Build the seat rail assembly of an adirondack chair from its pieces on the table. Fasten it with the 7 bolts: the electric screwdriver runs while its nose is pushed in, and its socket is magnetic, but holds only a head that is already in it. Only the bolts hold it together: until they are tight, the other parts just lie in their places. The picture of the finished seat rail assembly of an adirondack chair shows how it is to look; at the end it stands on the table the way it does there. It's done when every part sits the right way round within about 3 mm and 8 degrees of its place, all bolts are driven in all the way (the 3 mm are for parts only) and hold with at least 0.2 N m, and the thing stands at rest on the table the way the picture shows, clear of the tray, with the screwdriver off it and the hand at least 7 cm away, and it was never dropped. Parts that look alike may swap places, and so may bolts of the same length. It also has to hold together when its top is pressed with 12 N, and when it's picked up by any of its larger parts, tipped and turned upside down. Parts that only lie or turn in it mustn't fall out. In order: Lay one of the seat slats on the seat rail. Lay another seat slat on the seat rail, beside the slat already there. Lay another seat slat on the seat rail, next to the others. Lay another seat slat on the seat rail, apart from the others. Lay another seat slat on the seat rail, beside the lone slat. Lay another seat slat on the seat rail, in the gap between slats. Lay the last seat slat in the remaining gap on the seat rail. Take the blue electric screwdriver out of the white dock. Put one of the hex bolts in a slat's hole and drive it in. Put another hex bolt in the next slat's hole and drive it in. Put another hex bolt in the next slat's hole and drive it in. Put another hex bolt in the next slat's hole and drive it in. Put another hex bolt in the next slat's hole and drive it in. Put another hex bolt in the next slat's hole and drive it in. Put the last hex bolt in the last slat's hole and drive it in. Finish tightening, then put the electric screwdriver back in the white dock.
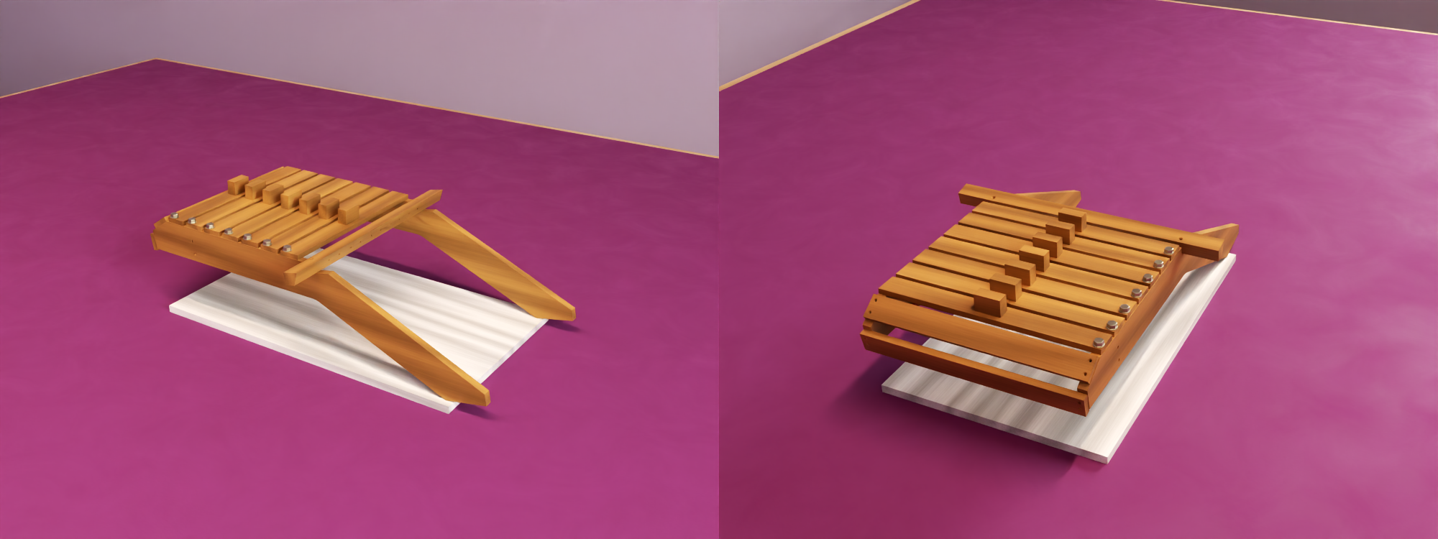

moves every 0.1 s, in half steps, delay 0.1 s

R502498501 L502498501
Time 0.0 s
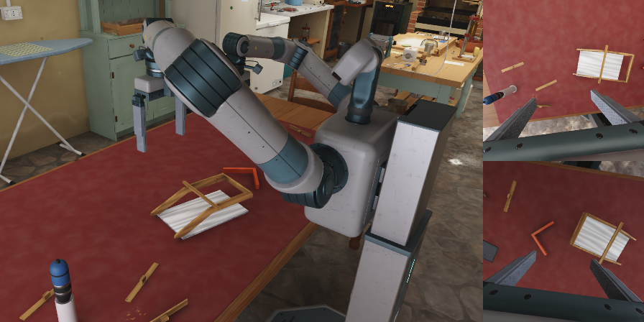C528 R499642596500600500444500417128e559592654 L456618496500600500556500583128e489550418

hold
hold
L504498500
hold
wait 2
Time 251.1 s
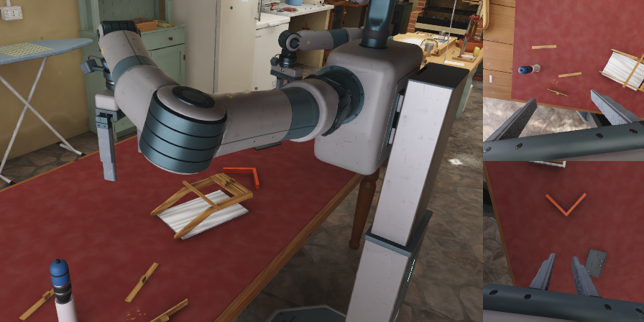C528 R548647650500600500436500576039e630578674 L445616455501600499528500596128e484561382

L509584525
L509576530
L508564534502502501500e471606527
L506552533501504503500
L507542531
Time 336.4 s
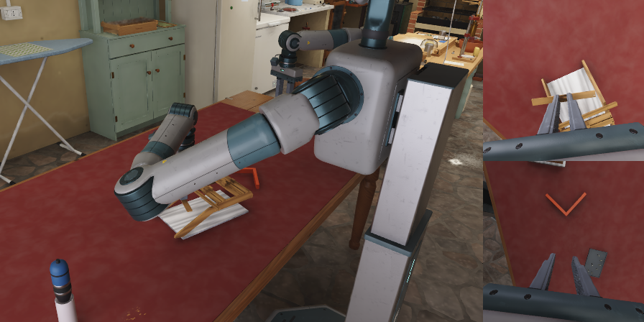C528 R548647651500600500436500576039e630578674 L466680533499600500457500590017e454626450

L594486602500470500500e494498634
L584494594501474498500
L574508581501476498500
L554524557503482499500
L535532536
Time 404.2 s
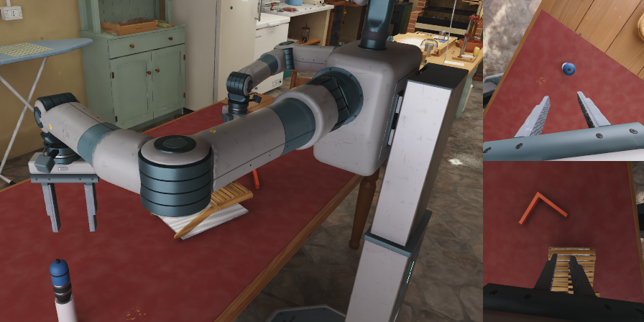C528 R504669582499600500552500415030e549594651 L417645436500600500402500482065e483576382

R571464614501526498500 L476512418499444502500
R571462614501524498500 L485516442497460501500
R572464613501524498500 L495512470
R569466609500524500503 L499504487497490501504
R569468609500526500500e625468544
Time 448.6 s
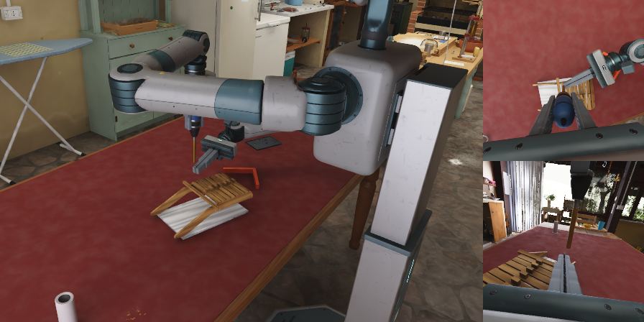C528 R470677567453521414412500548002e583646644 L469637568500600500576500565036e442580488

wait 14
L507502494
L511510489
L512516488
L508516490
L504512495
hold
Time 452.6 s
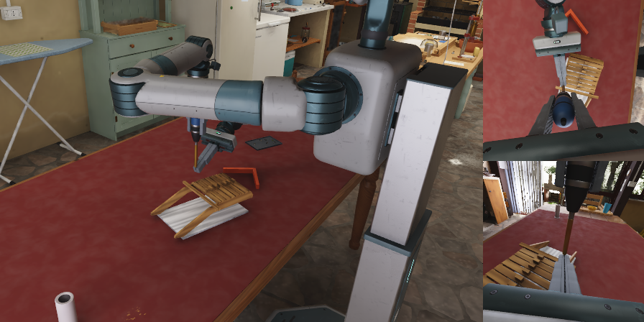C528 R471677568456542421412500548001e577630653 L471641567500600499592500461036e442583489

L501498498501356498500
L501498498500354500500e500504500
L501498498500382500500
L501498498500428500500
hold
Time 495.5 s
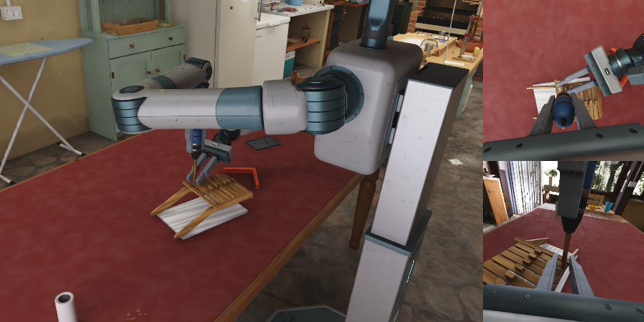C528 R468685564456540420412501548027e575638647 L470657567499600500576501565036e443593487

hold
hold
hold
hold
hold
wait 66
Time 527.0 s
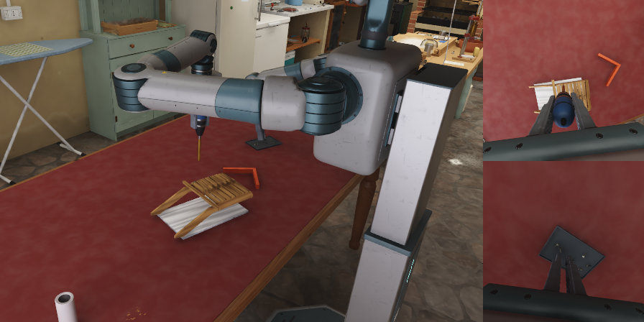C528 R533702695522597489546499589011e591605669 L473638572499600501577500564036e443581493

R500512489
R500504494
hold
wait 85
R501498498500494500500
R501502498500488500500
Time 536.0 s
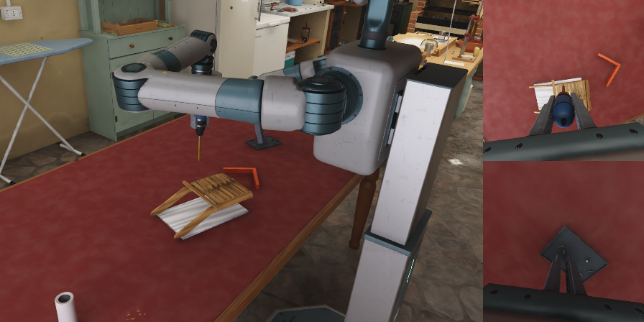C528 R533705694523597491537500593011e591606668 L473638572499600501577500564036e443581493

R501504498500482500500
R501506498500482500500
R502510496500486500500
R502512496
R503510497502496501500
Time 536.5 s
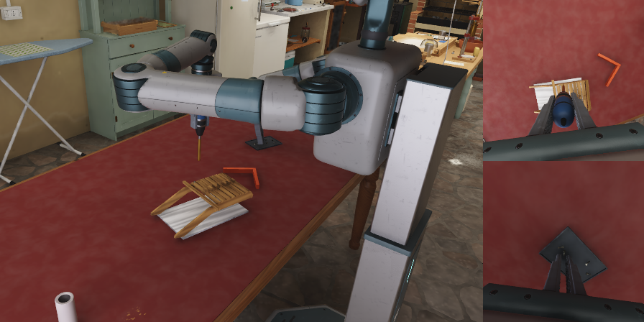C528 R533706694523597493528500596011e590607668 L473638572499600501577500564036e443581493

hold
R502500496
hold
hold
R502500496500500500496
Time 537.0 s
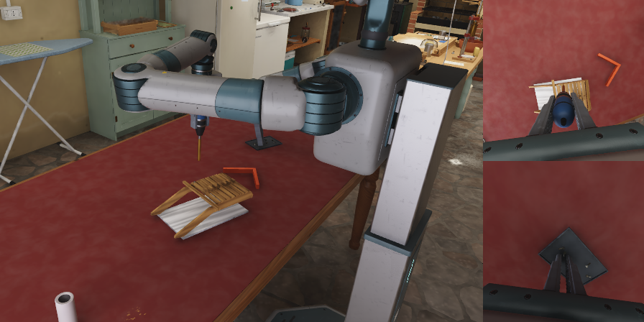C528 R533707694523597494526499597010e590607668 L473637572499600501577500564036e443581493

hold
hold
hold
R503500499501500498495
hold
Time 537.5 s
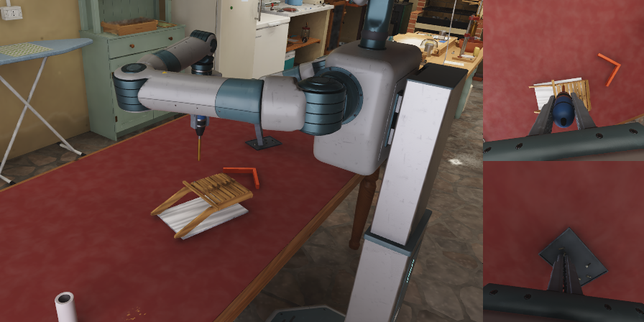C528 R533707694523597494526500597002e590607668 L473637572499600501577500564036e443581493

hold
R501500498500500500500
hold
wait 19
R502492496
R498474495499498502500
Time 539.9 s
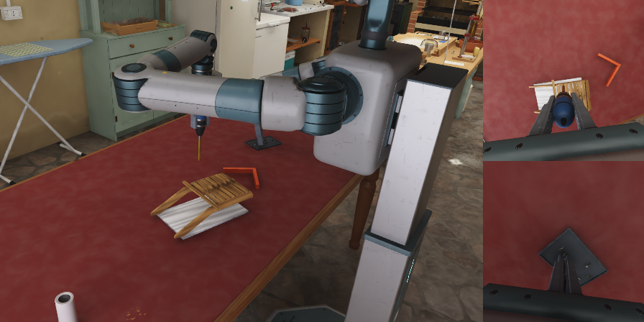C528 R533707694524597494526499597002e590607668 L473637572499600501577500564036e443581493

R490452483501494507500
R477432458503484519500 L502496496
R461430427505476530500
R449442400505466541500
R437458380504462547500
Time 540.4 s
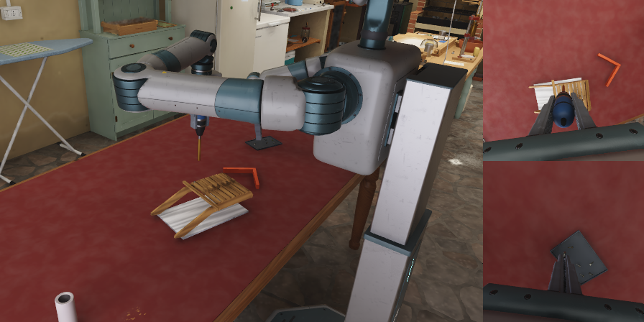C528 R529698687513599498517499599002e597602671 L473638572499600501577500564036e443581493

R430470371500458552500e558496507
R428476368497456553500
R426476365495456554500
R427476363490456554500
R427476363486456555500
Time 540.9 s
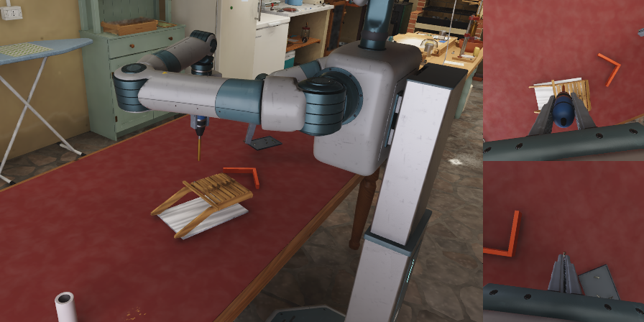C528 R515692662478598498487499599002e610601672 L473638572499600501577500564036e443581493

R430476362484456554500e518526493
R433478359482456553500
R438476359478456552500
R441476362475454550500
R442476363471454549500
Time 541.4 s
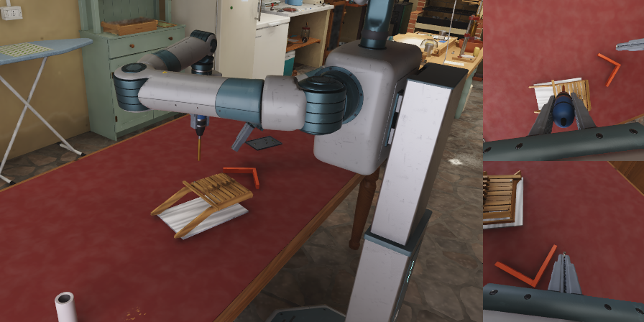C528 R501688634449582475457500590002e614606671 L473638572499600501577500564036e443581493

R442476365469456548500
R442476363468458545500
R443472361464458544500
R446468360463458541500 L502496496500504500500
R447464363460460538500 L500498496500516500500
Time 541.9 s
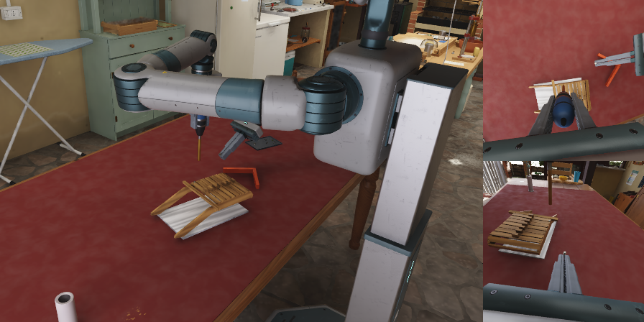C528 R489684606441555442430501572002e609620666 L473638572499600501577500564036e443581493

R449464368463464532500 L500498496500526500500
R453470379467468527500 L500498496500532500500
R458476389472474521500 L500498494500528500500
R460482403479480515500 L502496494500520500500
R464488415485486509500e435538453 L502496496
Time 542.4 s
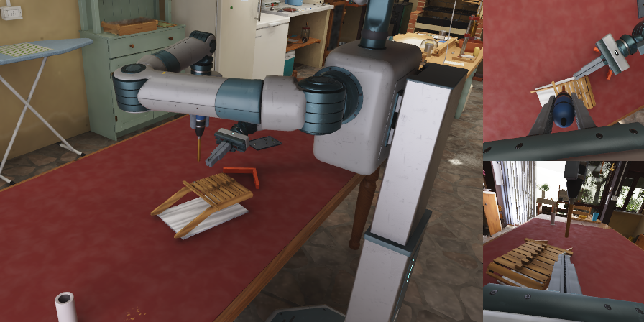C528 R479678581449527418415501553002e597641652 L473638572499600501587500550036e443581493

R468492430
R478496445497496503500
R486496466
hold
hold
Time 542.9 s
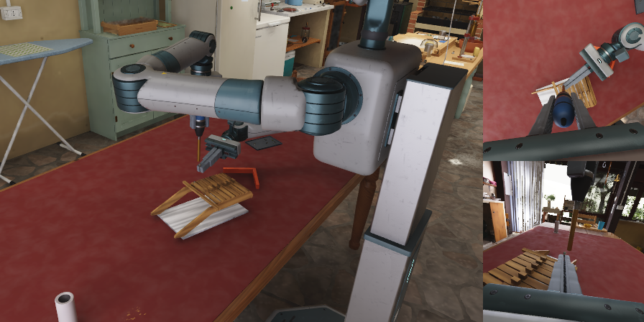C528 R473677569453521414412500548002e587647645 L473638572499600501588500548036e443582492

hold
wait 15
L504498495
L506500485
L509502480
L506506481
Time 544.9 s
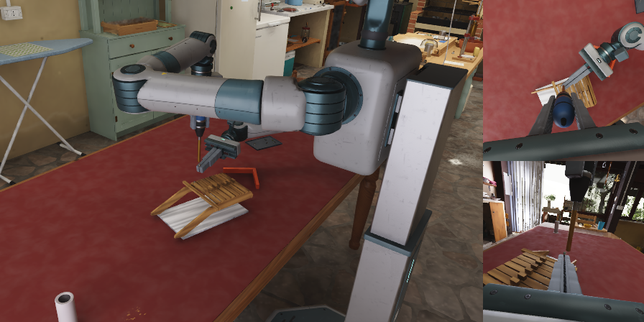C528 R473677569453521414413500548002e587647644 L473638571499600501588500548036e443582492

L505508487
L502508494
L503504499
L502500501
R503496499 L502498501
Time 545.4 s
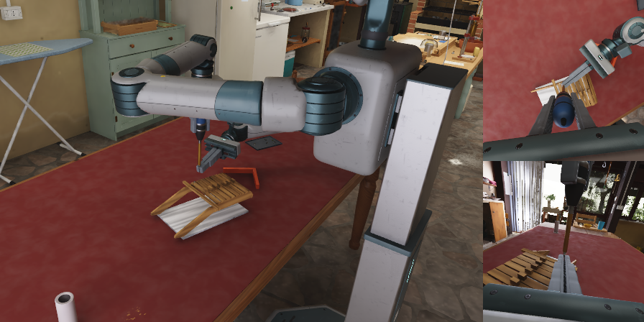C528 R473677569453521414413500548002e587647644 L474640569499600501588500548036e442583490

R503496499505500498500 L502498501
R503496499510500496500 L502498501500502500500
R502496501519500491500 L500500500500506500500
R505498504523500486500 L500500500500514500500
R505498504528500486500 L500498500500524500500
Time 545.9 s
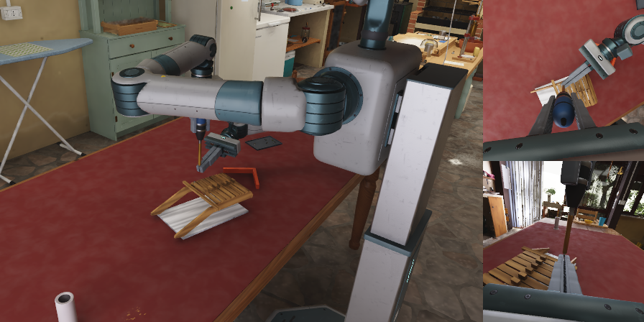C528 R473677569453528416413500549002e586644647 L473640569500600501589500546036e442583491

R507498505525500487500 L501496498502522501500
R506498502516498492500 L501496498501500503500
L501496498501474503500
L501496498499454502500
L501496498499458502500
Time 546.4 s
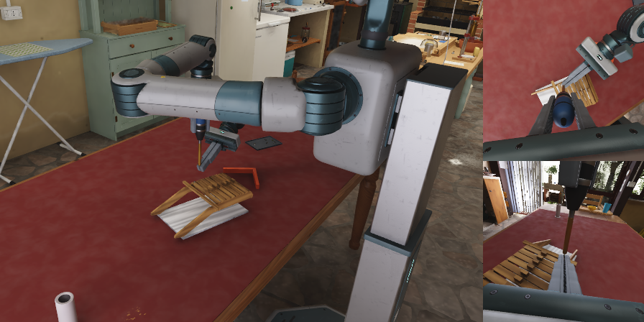C528 R474677570456542421413500548002e582633654 L473640569500600501589499545036e442584490

R503500499500500500500 L501498498499486502500e499494502
L502498496499510502500
L501496498499520502500
L501494498499516502500
L501496498499510502500
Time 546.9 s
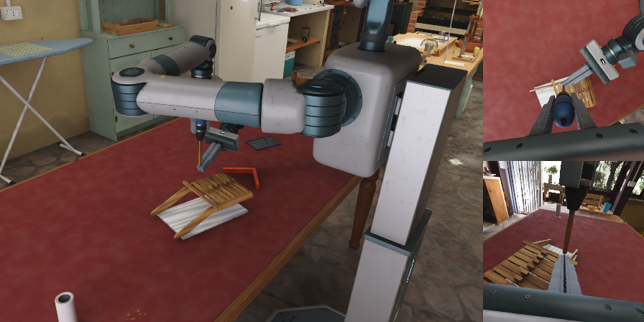C528 R474677570456542421413500548002e582633654 L473641570500600501587500550036e442583490

R503498499
hold
hold
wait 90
R503498499500500500525
hold
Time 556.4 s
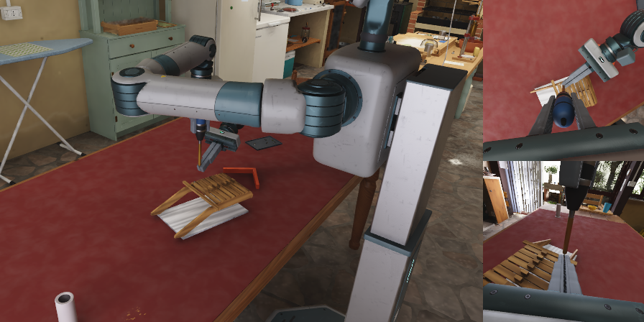C528 R474677570456542421413500548002e581633654 L473641570500600501588499547036e442583491

hold
hold
L503496497
R497504492
R493514486
R489522480499500502500 L503506499500494500500
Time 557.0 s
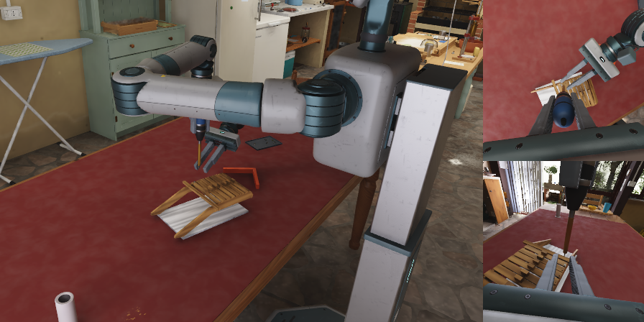C528 R474677570456542421413500548027e581633654 L473641569499600501588500547036e442583491

R489528480497500501500 L502520501500486500500
R491530485 L502536501500480500500
R495530491 L501544498500476500500
R498524495 L502544496502476501500
L503542497502476501500
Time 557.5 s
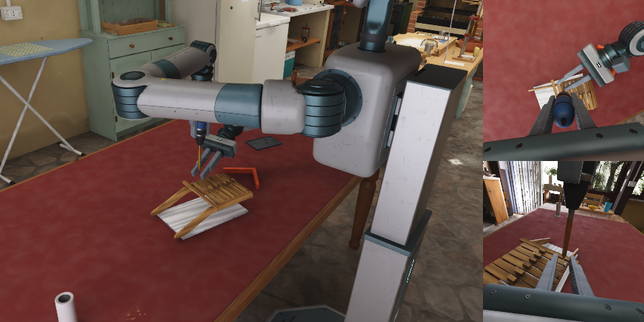C528 R472683567456541420412501548027e579638650 L473646570499600501583500555036e443586491

L503528497500482500500
L503514499
L503504499500496500500
hold
hold
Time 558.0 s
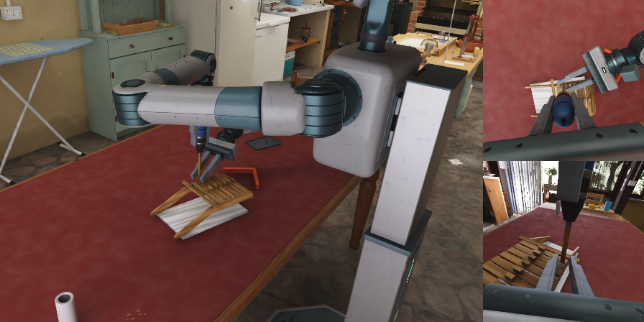C528 R471685567456541420412501548027e579639649 L474652570499600501576500564036e443590490

hold
hold
hold
hold
hold
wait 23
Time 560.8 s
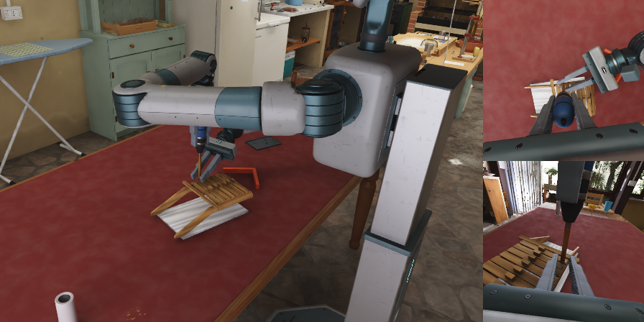C528 R471685567456541420413501548027e579639649 L474652570499600501576500564036e443590490

hold
hold
hold
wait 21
L501500503
L502504505
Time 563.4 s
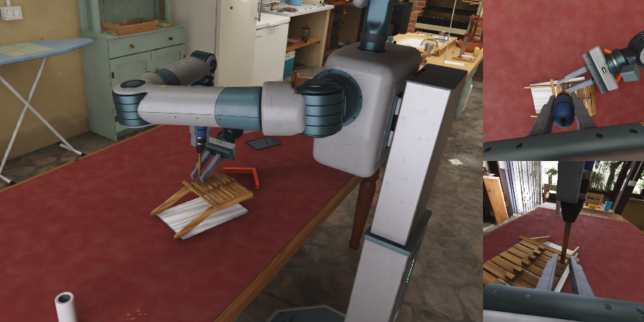C528 R471685567456541420413501548027e579639649 L474652570499600501576500564036e443590490

L502504505
L501502503
L499500502
hold
L502498501
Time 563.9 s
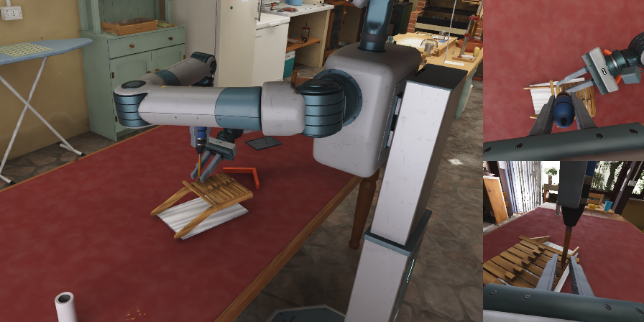C528 R471685567456541420413501548027e579639649 L473653571499600501576500564036e443591491

L504498500
L507498499
L506498496
L505498493
L501498492
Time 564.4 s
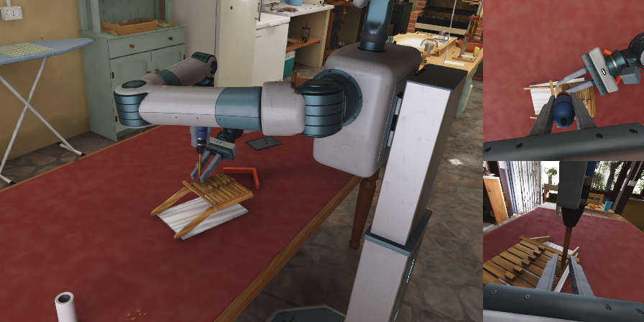C528 R471685567456541420413501548027e579639649 L474653571499600501576500564036e443591492

L500498496
L497498497
L497498501
L498498504
hold
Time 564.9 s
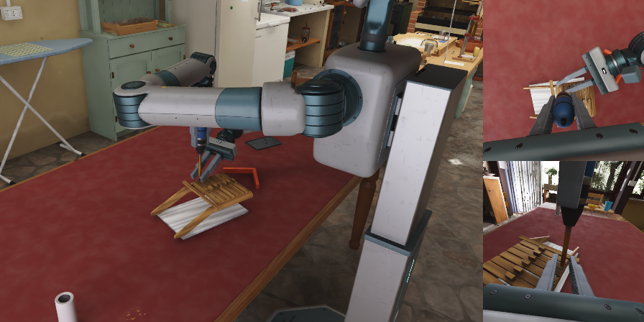C528 R471685567456541420413501548027e579639649 L474653570500600501576500564036e443591491

L504496502
hold
L504496495
hold
hold
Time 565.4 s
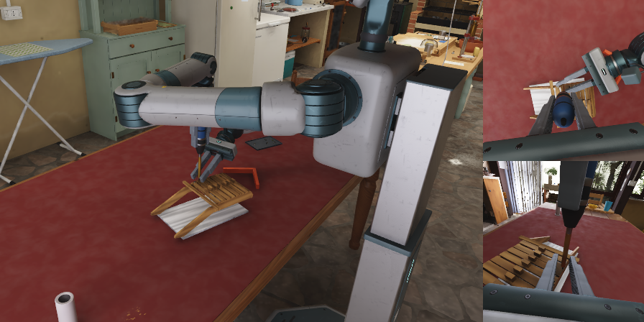C528 R471685567456541420413501548027e579639649 L474654571499600501576500564036e443591491

L501498498
L500498500
L501498503
hold
hold
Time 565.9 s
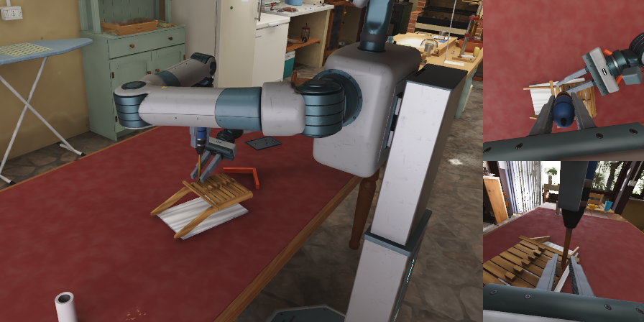C528 R471685567456541420413501548027e579639649 L473654571499600501576500564036e443592491

L501496498
hold
hold
hold
hold
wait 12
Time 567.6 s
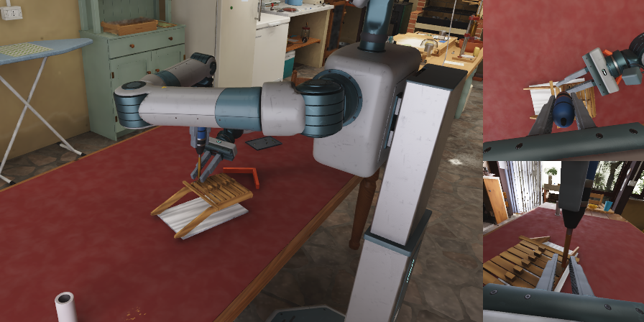C528 R471685567456541420413501548027e579639649 L473654571499600501576500564036e443592491

hold
hold
hold
hold
hold
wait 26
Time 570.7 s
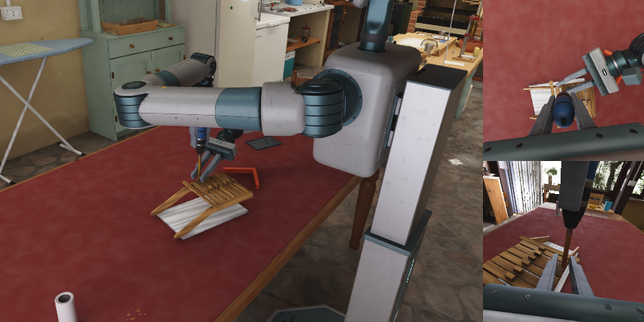C528 R471685567456541420413501548027e579639649 L473654571499600501576500564036e443592491

hold
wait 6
L503498497
L505500493
L505502493
hold
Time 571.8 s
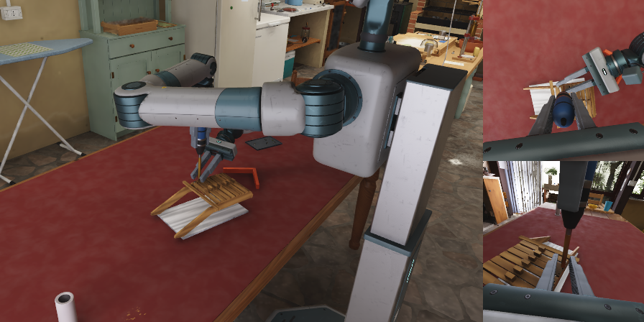C528 R471685567456541420413501548027e579639649 L474654571499600501576500564036e443592491

L502500496
hold
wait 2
L502498496
hold
L503498497
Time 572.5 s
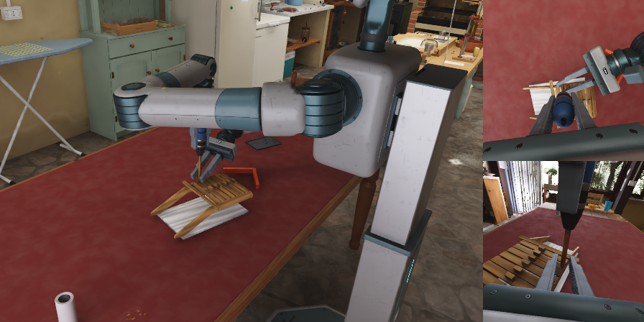C528 R471685567456541420413501548027e579639649 L474655570499600501576500564036e443592491

L505498498
L504498500
L504498502
L502498501
L500498500
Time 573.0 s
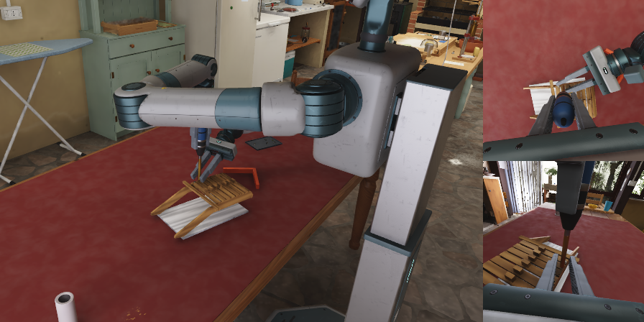C528 R471685567456541420413501548027e579639649 L474655570498600501576501564036e443592491

L499498497
L500498496
L502498494
L504498495
hold
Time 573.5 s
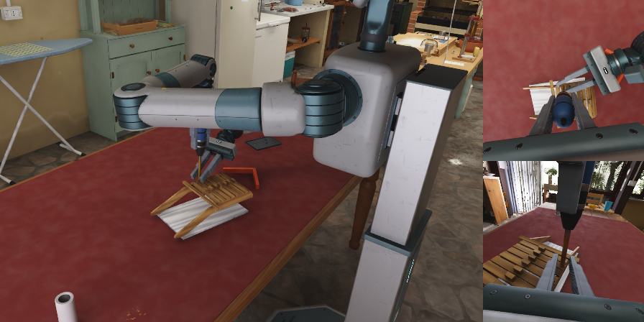C528 R471685567456541420413501548027e579639649 L474655570499600501576500564036e443592490

L502500501
hold
L502500501
hold
hold
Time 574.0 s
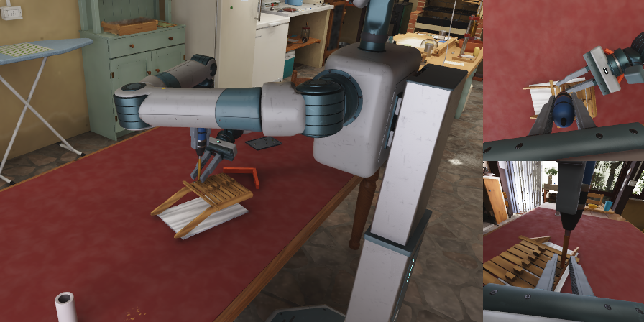C528 R471685567456541420413501548027e579639649 L474655570499600501576501564036e443592491

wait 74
R501500498 L500500500
R502502496 L500502500
R502506496 L501504498
R502506496 L502504496
L504504495
R503504499
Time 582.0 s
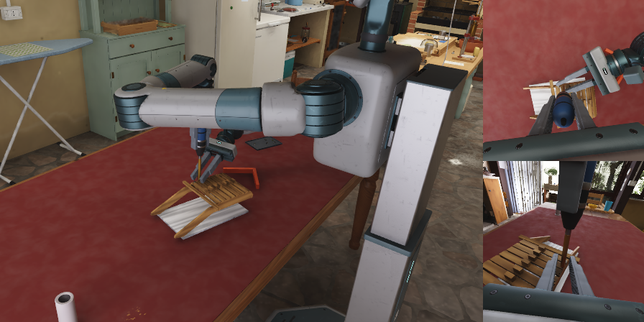C528 R471685567456541420413501548027e579640649 L474655570499600501576500564036e443592491

L503506497
L503508499
hold
L502506501
L502506501
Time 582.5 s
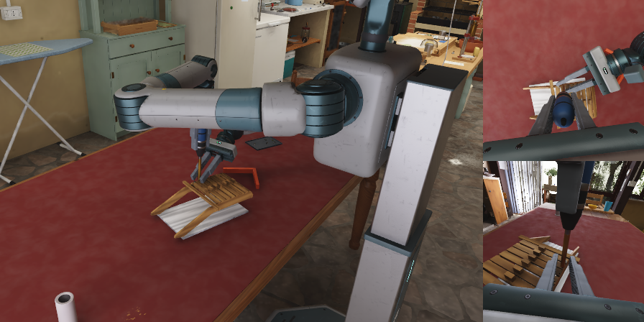C528 R471685567456541420413501548027e579640649 L474656570498600501576501565036e443593491

hold
R503506499 L503506499
L502508496
hold
hold
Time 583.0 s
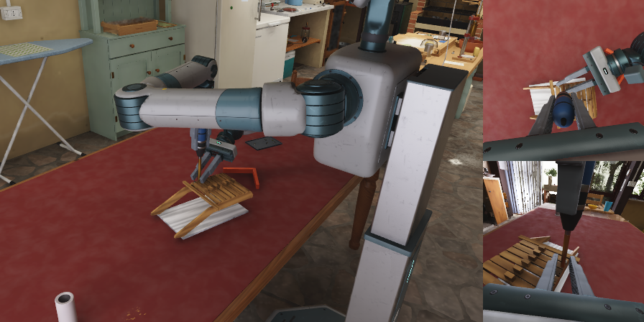C528 R471685567456540420413501548027e579640648 L474656570498600501576501564036e443593491

L501506498
L499506497
L501506498
L501508498
hold
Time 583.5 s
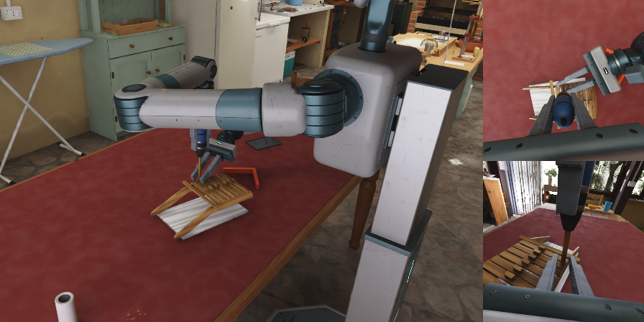C528 R471685567456540420413501549027e579640648 L474656570499600501576500564036e443593490

hold
L503508499
hold
hold
L501508498
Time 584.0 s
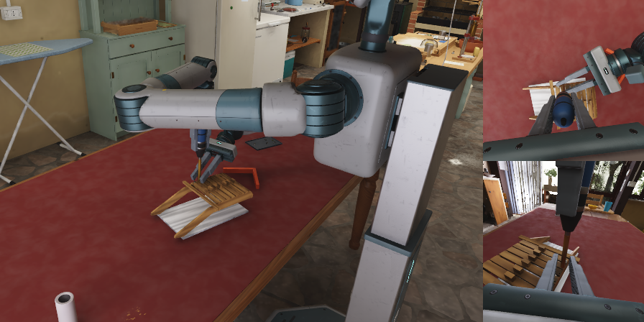C528 R471685567456540420413501549027e579640648 L474657570499600501576500565036e443593491

hold
hold
hold
hold
hold
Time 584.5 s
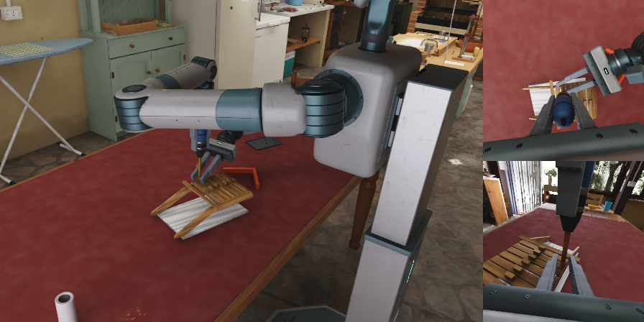C528 R471685567456540420413501549027e579640648 L474657570499600501576500564036e443594491

L499506497
hold
L499508497
hold
hold
